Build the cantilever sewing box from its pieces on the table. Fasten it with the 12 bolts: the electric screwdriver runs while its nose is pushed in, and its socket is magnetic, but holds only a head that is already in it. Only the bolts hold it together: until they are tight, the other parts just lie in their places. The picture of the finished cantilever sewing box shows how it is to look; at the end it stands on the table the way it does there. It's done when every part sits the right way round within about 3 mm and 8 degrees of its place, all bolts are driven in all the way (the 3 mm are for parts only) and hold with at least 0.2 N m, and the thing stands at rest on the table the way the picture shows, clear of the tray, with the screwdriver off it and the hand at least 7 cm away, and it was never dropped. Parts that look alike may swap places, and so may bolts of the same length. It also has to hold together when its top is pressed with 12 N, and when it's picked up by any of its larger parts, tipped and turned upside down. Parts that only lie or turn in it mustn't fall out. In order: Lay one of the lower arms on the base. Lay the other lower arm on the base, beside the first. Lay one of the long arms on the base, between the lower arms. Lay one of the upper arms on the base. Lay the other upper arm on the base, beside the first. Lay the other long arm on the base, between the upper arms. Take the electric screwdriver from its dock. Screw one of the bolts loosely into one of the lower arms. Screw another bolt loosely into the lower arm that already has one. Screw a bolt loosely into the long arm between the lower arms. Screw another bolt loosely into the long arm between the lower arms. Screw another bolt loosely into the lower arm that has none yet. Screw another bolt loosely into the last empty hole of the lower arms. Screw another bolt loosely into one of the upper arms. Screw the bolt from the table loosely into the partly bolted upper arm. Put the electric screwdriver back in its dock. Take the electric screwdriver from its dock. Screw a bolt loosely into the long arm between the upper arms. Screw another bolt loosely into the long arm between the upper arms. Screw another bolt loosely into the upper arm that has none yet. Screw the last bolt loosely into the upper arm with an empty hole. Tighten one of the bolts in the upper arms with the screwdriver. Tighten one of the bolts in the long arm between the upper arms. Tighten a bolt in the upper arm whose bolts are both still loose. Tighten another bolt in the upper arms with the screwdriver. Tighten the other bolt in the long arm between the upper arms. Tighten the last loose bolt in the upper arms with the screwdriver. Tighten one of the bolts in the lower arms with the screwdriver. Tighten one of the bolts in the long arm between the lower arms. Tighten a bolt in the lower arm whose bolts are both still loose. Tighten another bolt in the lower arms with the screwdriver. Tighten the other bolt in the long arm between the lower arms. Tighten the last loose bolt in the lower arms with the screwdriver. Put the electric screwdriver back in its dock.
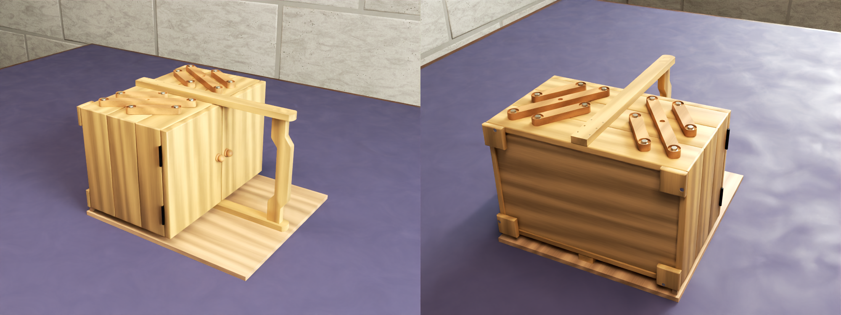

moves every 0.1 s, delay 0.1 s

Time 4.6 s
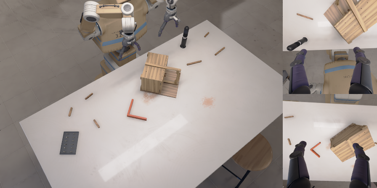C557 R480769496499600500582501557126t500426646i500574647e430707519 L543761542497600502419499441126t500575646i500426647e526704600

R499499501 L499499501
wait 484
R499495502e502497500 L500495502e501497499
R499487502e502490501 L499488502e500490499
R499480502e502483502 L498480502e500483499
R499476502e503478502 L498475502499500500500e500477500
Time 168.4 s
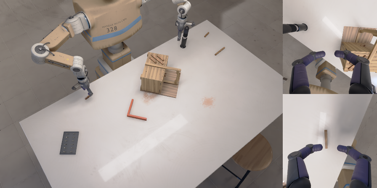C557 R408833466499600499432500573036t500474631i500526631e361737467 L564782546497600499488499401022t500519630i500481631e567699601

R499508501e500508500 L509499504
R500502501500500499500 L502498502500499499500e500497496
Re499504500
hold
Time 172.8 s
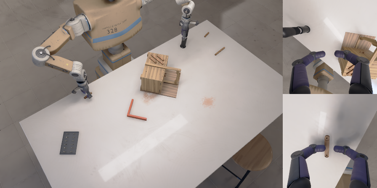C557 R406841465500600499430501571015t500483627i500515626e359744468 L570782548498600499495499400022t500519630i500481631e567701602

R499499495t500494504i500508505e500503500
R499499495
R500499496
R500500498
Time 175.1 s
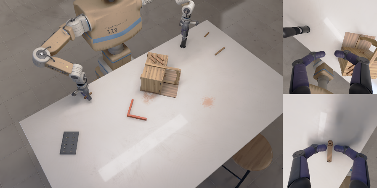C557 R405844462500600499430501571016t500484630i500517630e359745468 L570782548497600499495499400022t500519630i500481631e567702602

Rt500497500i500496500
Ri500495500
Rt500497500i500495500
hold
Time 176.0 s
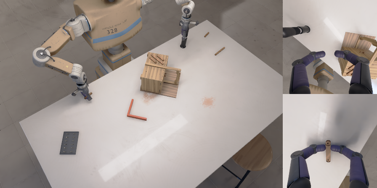C557 R405844462500600499430500571010t500482630i500509630e359745468 L570782548497600499495499400022t500519630i500481631e567702602

Rt500510496i500487492
Rt500508496
Rt500508497i500487493
hold
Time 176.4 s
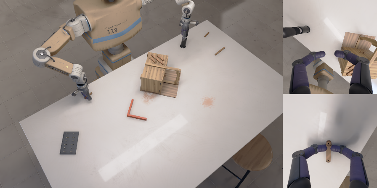C557 R405844462500600499430501571007t500485629i500509630e359745468 L570782548498600499495499400022t500519630i500481631e567702602

Rt500508496
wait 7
R500496501
R500491501
R501483501500501500500
R502473500
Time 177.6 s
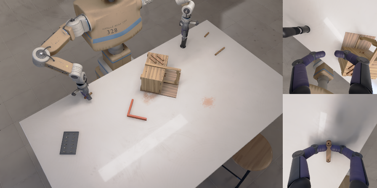C557 R405842462500600499430501571007t500485629i500509630e359745468 L570782548497600499495499400022t500519630i500481631e567702602

R508465497500503500500
R517463493500506500500
R526463490500509501500
R531464488500510501500e532473488
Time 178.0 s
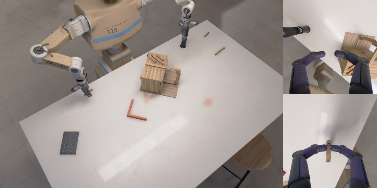C557 R409828460501600499433501575007t500485629i500509630e359740468 L569782548498600499495499400022t500519630i500481631e567702602

R533465488500511501500e534466491
R534465486500511500500i500487492
R533466486500511500500e535469497
R532466486500511500500
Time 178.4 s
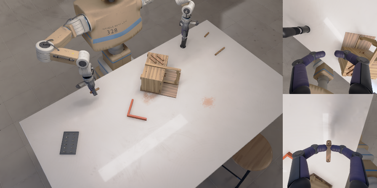C557 R423814454500600499446501584007t500485629i500509630e372728464 L570782548498600499495499400022t500519630i500481631e566702602

R532466486500511500500e535472503
R532467487500511500500e536474506
R530469488500510500500
R527472490500509499500e531480508
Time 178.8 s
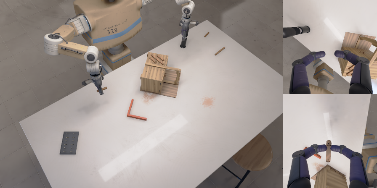C557 R437799447499600499461500592007t500485629i500509630e387715465 L570782548498600499495499400022t500519630i500481631e567702602

R520479493500507499500
R513484495499504500500
R506491498499502500500
hold
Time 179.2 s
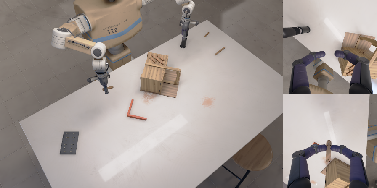C557 R447789443499600499472501596007t500485629i500509630e398708468 L570782548498600499495499400022t500519630i500481631e567702602

hold
hold
hold
hold
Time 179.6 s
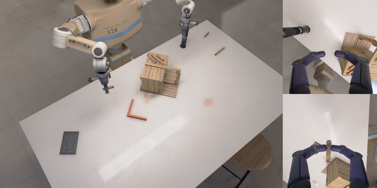C557 R447789442500600499472501596007t500485629i500509630e398708468 L570782548497600499495499400022t500519630i500481631e567702602

B500505500
B500515500
B500526500
B500536500
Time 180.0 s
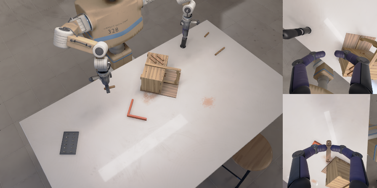C557 R450790445500600499472501596007t500485629i500509630e400708470 L573782550498600499495499400022t500519630i500481631e569702604

B500544500
B500553500
B500559500
B500563500
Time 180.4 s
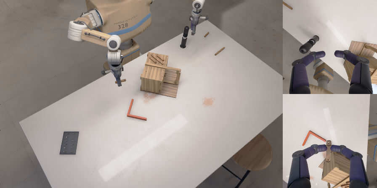C557 R467789457500600499472501596007t500485629i500509630e416708481 L590782562498600499495499400022t500519630i500481631e584702616

B500565501
B500565501
R499499501 B500564500
B500560500
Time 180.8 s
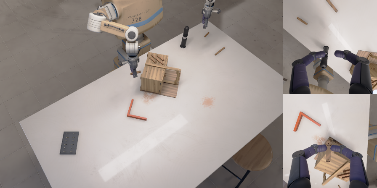C557 R490789474500600499472501596007t500485629i500509630e439708497 L613782579497600499495499400022t500519630i500481631e607702632

B500553500
B500546500
B500536501
B500525500
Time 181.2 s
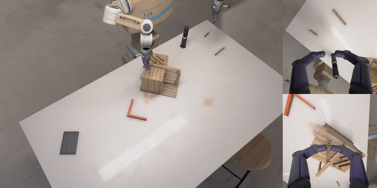C557 R509789487499600499472501596007t500485629i500509630e458708511 L631783593497600499495499400022t500519630i500481631e626702646

B500513500
hold
hold
hold
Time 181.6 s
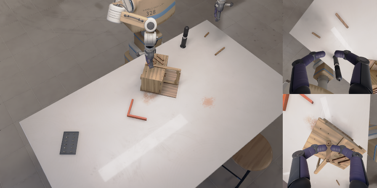C557 R512789490500600499472501596007t500485629i500509630e463708515 L635782595498600499495499400022t500519630i500481631e632701650

hold
hold
hold
hold
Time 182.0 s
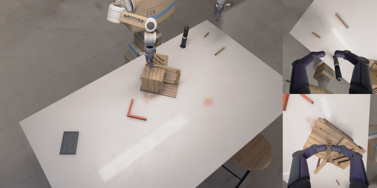C557 R512789490500600499472501596007t500485629i500509630e464708516 L635782595497600499495499400022t500519630i500481631e632702650

hold
hold
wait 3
R498501500
R497504498
